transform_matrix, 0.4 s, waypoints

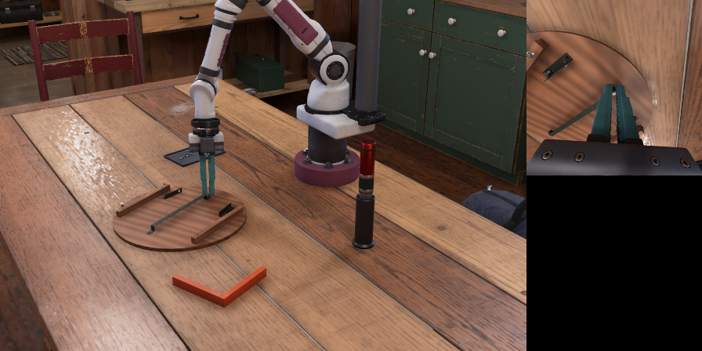R 332 -30 788, 10 17 -98, -93 36 -3, 6. Camera 964 1347 1509, -45 -79 -41, -86 50 -2
matrix: -0.347 -0.933 0.097 0.332 -0.917 0.359 0.174 -0.030 -0.197 -0.029 -0.980 0.788; gripper: 0.006

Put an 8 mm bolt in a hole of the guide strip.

matrix: -0.349 -0.933 0.086 0.331 -0.926 0.358 0.120 -0.029 -0.143 -0.038 -0.989 0.789; gripper: 0.000
